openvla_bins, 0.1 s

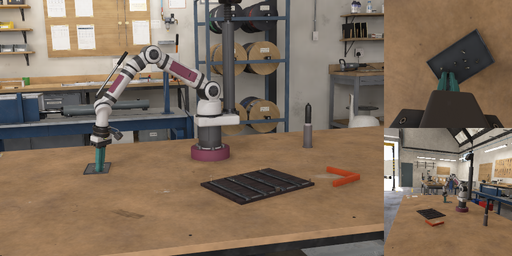R -365 158 1604, -11 96 27, 52 -17 84, 6. Camera 447, -3 -98 -18

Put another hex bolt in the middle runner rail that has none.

128 123 127 128 128 128 0
